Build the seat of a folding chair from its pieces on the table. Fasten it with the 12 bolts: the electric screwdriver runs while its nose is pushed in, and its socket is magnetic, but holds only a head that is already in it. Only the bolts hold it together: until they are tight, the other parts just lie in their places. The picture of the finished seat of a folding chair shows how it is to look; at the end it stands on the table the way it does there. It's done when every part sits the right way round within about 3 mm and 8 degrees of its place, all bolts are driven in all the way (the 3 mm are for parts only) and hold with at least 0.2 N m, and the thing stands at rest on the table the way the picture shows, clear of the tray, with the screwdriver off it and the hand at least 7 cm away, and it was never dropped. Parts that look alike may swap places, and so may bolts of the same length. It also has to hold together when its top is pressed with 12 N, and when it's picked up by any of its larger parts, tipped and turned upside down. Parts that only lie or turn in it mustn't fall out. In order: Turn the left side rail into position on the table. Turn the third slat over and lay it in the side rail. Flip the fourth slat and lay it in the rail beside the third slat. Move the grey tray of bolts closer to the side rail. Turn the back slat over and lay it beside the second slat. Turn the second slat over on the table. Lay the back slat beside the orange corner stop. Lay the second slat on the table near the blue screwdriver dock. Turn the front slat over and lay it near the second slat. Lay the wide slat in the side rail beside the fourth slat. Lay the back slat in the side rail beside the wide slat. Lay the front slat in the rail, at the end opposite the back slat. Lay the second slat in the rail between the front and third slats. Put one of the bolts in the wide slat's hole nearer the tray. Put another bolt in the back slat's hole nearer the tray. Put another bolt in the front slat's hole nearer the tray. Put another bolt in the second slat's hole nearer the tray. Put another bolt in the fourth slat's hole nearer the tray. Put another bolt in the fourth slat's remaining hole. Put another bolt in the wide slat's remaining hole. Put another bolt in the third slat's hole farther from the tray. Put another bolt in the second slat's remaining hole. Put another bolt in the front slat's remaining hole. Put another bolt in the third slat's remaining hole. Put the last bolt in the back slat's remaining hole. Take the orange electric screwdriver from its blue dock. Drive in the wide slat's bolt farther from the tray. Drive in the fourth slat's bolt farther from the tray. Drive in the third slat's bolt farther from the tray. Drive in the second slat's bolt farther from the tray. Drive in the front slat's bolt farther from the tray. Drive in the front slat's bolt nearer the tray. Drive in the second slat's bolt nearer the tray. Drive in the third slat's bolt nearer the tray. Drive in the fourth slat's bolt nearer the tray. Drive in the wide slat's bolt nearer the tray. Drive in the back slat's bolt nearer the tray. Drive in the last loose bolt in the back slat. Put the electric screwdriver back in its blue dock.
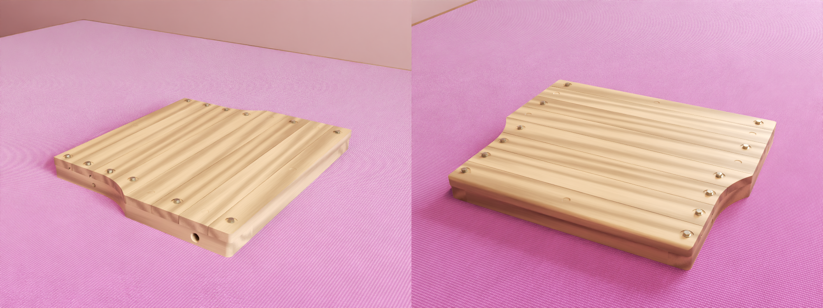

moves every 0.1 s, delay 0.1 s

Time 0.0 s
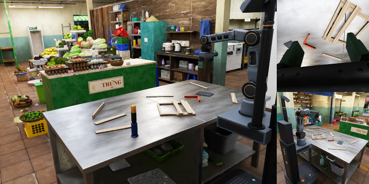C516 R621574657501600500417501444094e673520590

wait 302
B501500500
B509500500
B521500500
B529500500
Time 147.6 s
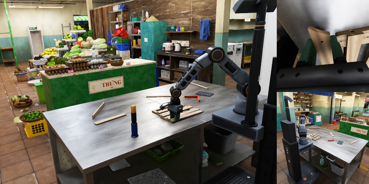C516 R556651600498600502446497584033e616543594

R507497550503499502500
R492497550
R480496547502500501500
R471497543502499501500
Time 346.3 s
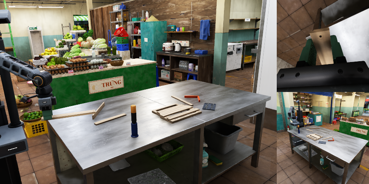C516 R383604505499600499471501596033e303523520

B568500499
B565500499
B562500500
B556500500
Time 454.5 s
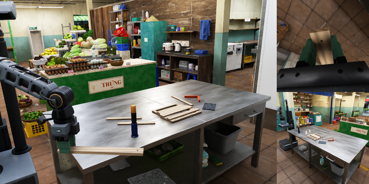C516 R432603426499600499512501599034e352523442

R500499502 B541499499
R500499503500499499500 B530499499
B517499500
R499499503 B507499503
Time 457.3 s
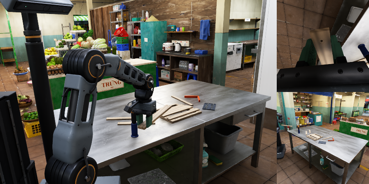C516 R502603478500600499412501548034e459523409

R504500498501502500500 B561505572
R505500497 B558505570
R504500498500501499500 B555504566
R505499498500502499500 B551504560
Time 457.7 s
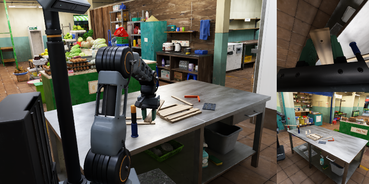C516 R508604494500600500404500529034e480523418

R507500498500502500500 B547503556
R507500498500502500500 B542503551
R507500498500502500500 B538503545
R508499497500502500500 B533502539
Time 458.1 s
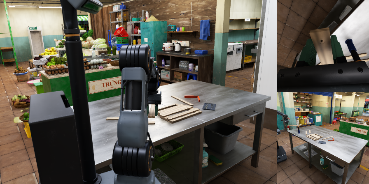C516 R512604508501600499401501515034e496523429

R510499497501503500500 B528502531
R511499497501503500500 B523501524
R511499497500503500500 B517501518
R511500497500503500500 B511501511
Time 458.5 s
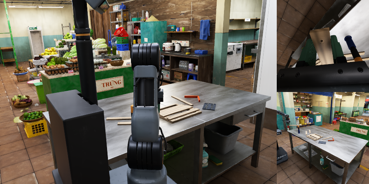C516 R516603515500600499400500509034e504523436

R510500497500503499500 B506501507
R509499497500503499500 B503501503
R508499498 B506501502
R505500498501501500500 B512501502
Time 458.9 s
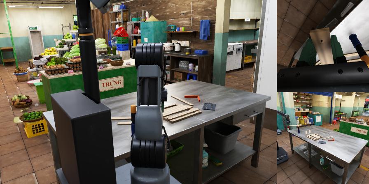C516 R521603516501600499401501512034e508523438

R504501500 B519501500
R503500499500501500500 B526501496
R504500499 B532500493
R506500499500501500500 B538500491
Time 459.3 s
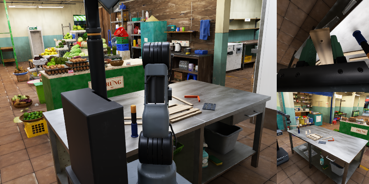C516 R528603521501600499401501512034e514523442

R505500499 B544500492
R502500499500501500500 B549500493
B555499493
R501500500 B559499493
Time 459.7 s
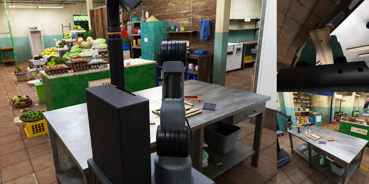C516 R546604531501600499401501513034e530523452

B563499494
R500499500 B566498495
R499499500 B568498495
R499500500 B570498498
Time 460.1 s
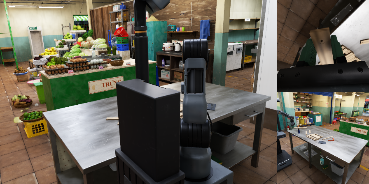C516 R571603546501600499401501514034e553523466

R497500500500499500500 B572499500
R497500501 B573499501
R498500501501499500500 B574499501
B573499501
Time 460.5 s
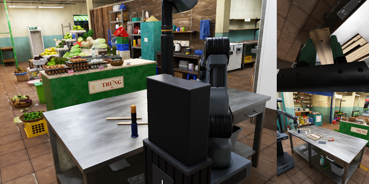C516 R596604563501600499401501513034e579523483

B571499502
R499499500 B569499502
B568499502
B565499503
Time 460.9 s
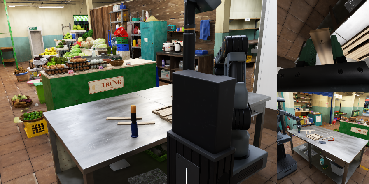C516 R622603579501600500401501513034e605523499

R499500500 B561499503
B557499503
R499500500 B552500503
B547500503
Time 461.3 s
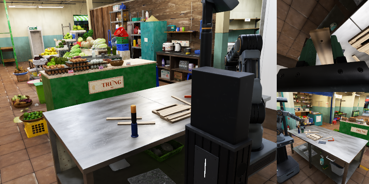C516 R644603593501600500401501513034e628523513

B542500501
R501499500500500500500 B537499500
B530499500
B523500502
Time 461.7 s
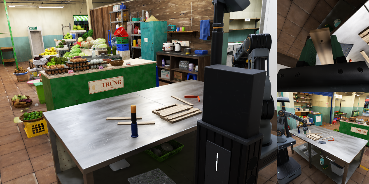C516 R659604603501600499401501513034e644523524

R498499499 B517500503
B511500500
R501500500
R502500499
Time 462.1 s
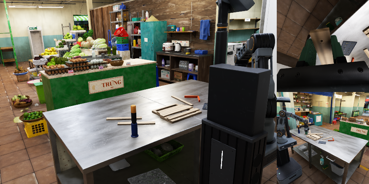C516 R663603606501600499401501512034e650523528

hold
hold
hold
hold
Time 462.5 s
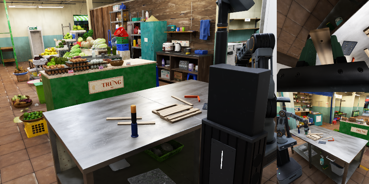C516 R664604606501600499401501512034e650523528

hold
R499499501
hold
hold
